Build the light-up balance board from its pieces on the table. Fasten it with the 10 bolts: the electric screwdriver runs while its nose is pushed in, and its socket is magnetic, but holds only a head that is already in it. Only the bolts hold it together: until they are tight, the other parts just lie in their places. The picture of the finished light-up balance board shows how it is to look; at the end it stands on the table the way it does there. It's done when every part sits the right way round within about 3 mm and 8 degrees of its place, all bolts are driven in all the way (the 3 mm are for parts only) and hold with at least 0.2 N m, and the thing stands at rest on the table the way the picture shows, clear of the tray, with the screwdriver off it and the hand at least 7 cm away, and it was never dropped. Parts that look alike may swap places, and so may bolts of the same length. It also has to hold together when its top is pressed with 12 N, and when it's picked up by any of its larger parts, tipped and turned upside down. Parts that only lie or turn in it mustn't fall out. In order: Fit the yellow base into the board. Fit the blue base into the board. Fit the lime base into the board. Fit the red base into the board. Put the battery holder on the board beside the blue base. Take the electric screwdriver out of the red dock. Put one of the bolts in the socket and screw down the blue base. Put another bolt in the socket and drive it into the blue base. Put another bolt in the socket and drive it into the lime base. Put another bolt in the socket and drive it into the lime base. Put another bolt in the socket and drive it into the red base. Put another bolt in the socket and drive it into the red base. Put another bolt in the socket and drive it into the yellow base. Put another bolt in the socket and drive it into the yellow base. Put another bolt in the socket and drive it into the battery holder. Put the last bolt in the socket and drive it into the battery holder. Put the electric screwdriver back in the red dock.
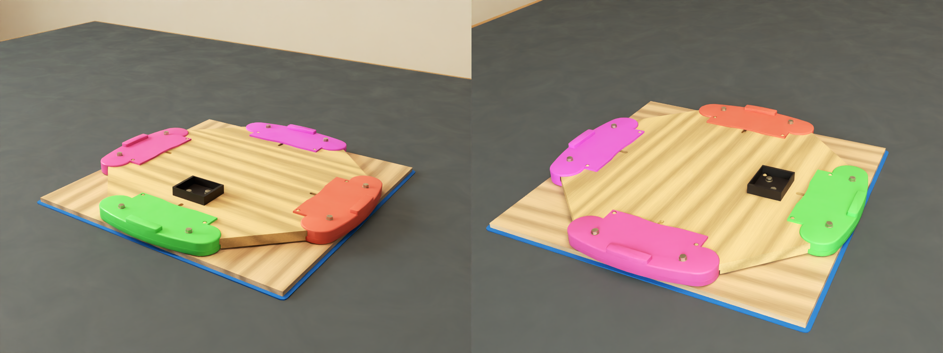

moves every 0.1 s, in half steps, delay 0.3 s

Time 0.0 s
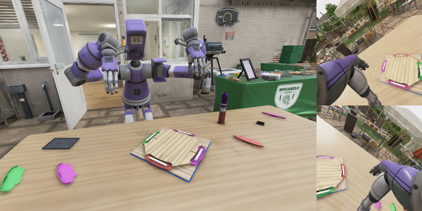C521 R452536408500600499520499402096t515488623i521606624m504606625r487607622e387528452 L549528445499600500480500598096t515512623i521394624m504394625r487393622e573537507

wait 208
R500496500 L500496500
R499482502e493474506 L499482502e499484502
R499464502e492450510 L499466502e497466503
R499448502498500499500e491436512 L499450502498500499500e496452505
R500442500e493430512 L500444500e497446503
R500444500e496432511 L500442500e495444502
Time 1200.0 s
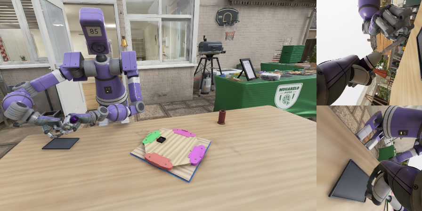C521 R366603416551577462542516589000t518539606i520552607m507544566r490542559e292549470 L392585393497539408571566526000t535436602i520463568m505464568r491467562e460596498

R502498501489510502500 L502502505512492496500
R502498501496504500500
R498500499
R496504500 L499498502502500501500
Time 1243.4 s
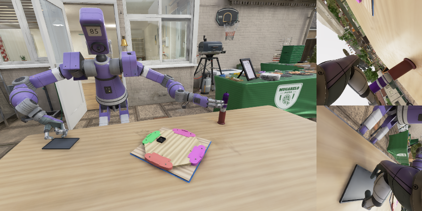C521 R361607417540572443553533578024t516520607i516574608m507544573r490540566e286544478 L589576458597507522478496597096t515512623i522395624m504394626r487393622e519558542

hold
hold
hold
hold
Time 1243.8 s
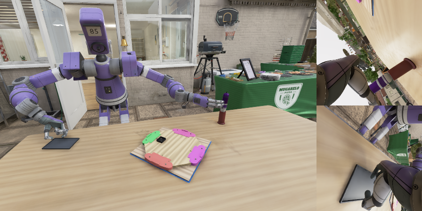C521 R361607417540572443553533578025t517519606i516575608m507544574r490540566e286544478 L589576458597507522478496597096t515512623i522395624m504394626r487393622e519558542

hold
hold
hold
hold
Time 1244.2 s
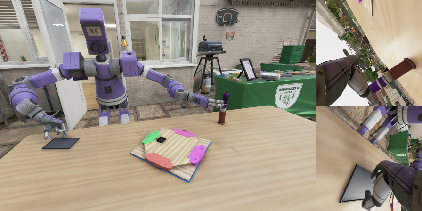C521 R361607417540572443553533578025t517519606i516575608m507544574r490540566e286544478 L589576458597507522478496597096t515512623i522395624m504394626r487393622e519558542

done
